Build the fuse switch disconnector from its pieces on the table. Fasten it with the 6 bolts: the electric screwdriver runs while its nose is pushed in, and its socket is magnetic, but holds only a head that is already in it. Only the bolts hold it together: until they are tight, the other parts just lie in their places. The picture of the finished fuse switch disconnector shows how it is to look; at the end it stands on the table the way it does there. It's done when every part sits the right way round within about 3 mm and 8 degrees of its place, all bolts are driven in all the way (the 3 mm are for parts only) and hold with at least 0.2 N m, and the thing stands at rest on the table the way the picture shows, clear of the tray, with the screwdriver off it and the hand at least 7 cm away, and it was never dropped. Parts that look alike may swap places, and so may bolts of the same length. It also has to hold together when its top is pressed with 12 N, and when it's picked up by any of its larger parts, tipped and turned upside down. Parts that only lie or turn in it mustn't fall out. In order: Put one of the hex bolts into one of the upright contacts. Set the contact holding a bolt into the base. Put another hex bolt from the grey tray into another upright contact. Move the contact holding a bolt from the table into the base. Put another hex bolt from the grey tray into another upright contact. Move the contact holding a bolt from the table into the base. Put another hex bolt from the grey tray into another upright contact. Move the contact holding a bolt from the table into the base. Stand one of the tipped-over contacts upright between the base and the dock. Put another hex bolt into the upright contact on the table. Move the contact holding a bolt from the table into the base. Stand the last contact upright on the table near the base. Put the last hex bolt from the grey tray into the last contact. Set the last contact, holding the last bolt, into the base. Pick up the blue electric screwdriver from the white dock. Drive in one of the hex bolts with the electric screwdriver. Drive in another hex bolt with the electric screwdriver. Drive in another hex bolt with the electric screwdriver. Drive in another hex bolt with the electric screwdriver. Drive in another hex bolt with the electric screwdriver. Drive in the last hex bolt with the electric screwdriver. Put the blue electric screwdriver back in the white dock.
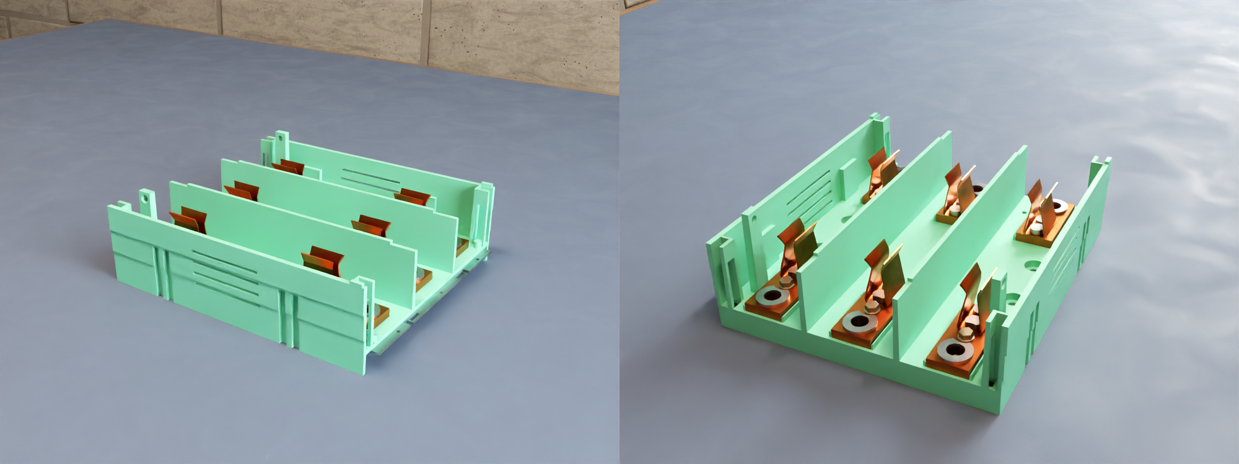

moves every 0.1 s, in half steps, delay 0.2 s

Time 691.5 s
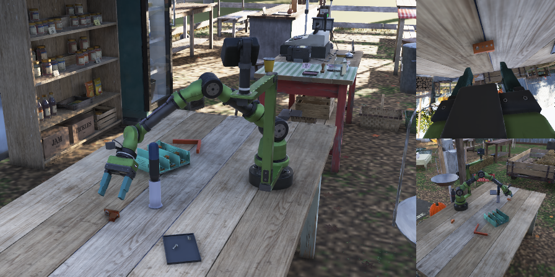C519 R424677607474569433593500464064e505594657

R500522500
R501514501
hold
hold
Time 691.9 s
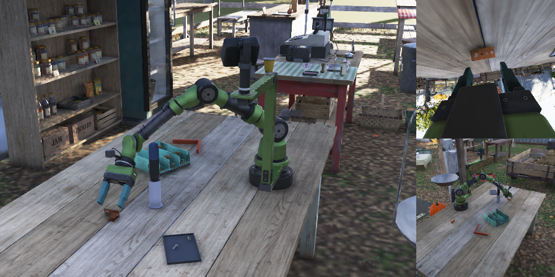C519 R423682605476567430594500467064e501599658

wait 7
R500502500
R500510500
R500518500
R500524503
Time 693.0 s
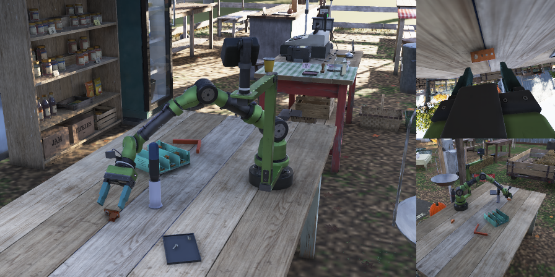C519 R424683605475567430594500467064e501599658

R500526503
R499524501
R500520500
R500514500
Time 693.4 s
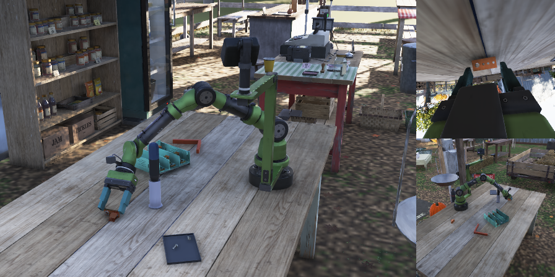C519 R424688606475567430594500467064e499602658

R500506500
hold
R500500500500500500460
R500500500500500500460
R500500500500500500460
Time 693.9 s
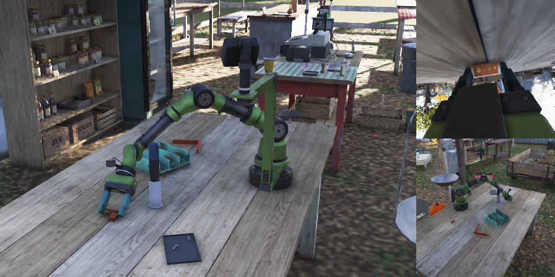C519 R423690606475567430594500467064e498603658

R500500500500500500460
R500500500500500500490
R500500500500500500490
R500500500500500500490
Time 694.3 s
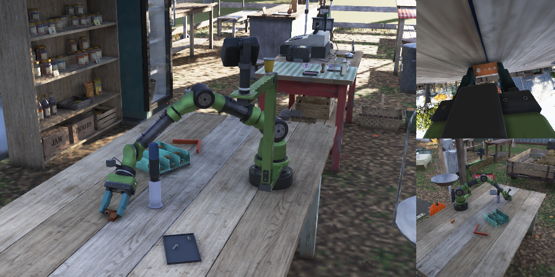C519 R423690606475567430594500467051e498603658

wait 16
R501496499
R501486499
R500470500
R499454501500498500500
R495446514500492500500
R483448541500480500500
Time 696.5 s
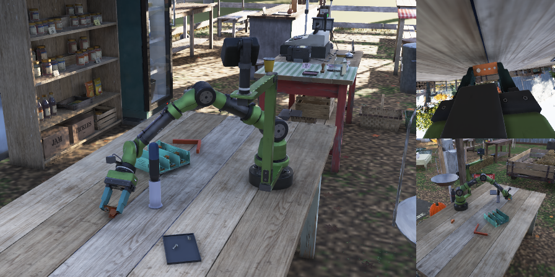C519 R424686606476567430594500467051e499602658

R482460568500470500500
R501476586500464500500
R526490594500462500500
R549498594499458499500
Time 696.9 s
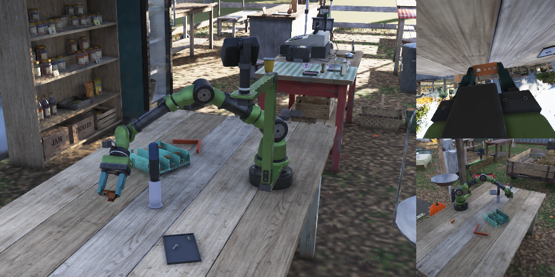C519 R421676616487567427599500483051e498601663

R567502589499454499500
R580506582500454500500
R587508574500454500500
R591510567500454500500
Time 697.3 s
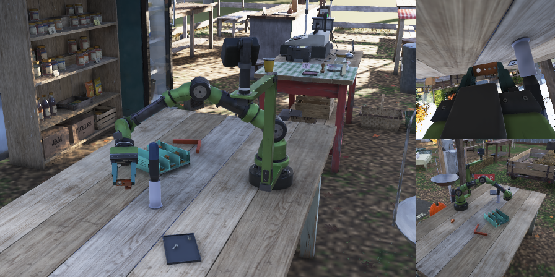C519 R433676636510567426599500514051e496601675

R593512562501456499500
R589516555501460499500
R580520546499464499500
R569520535499470499500
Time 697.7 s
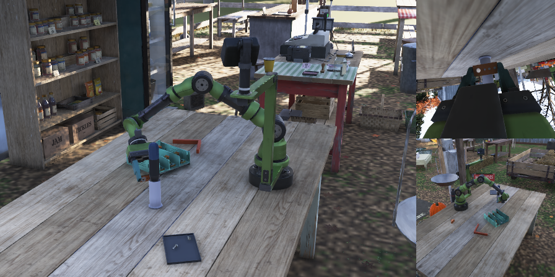C519 R452678650533567434590500544051e498597683

R557520527500478500500
R546522519500484500500e504494496
R533524515501488499500
R520526508501492499500
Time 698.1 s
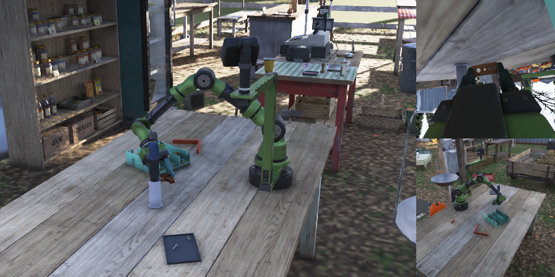C519 R466682657545567441580500560051e500594686

R509526505500494500500
R501524501
R500520500
R500514500
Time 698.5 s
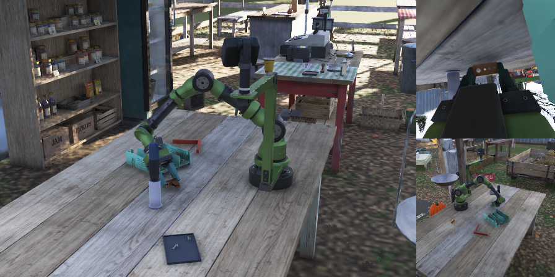C519 R470688659549567443576500565051e499596685

hold
R500502500
R500500500500500500514
R500500500500500500511
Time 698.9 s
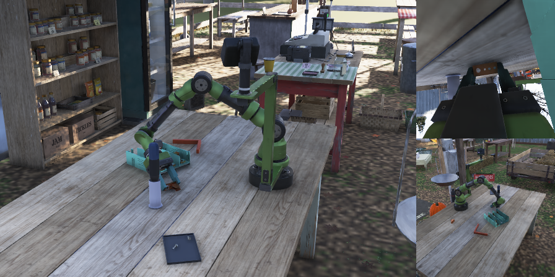C519 R470690659549567443576500565051e498598685

hold
hold
hold
hold
hold
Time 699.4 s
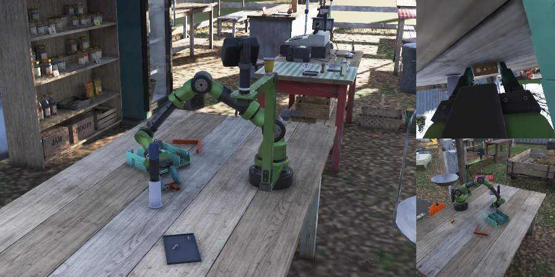C519 R470690659549567443576500565062e498598685

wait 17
R500500500504500504500
R499500501510500510500
R500498500517500514500
R500496500523502519500
R501496499527500523500
R500496500527500523500
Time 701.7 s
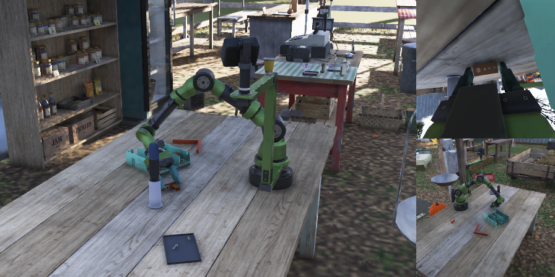C519 R470690659544573449576500565062e500594683

R500496500526500525500
R500498497527500523500
R500500497529500525500
R500500500529500525500
